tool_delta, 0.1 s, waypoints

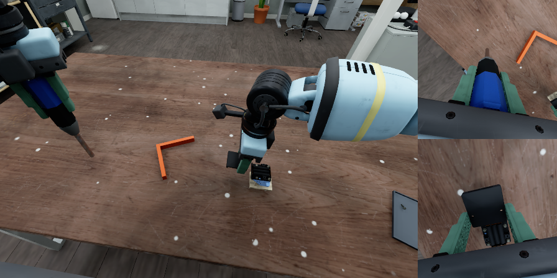R 88 404 290, -10 99 2, 16 -1 99, 51. L -284 219 276, 0 100 0, 88 0 47, 33. Base. Head 8 48. Camera 1266, 0 74 67, 100 0 0

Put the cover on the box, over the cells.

R500500500500500499490 L500499499500500500467 B502465500 E499501
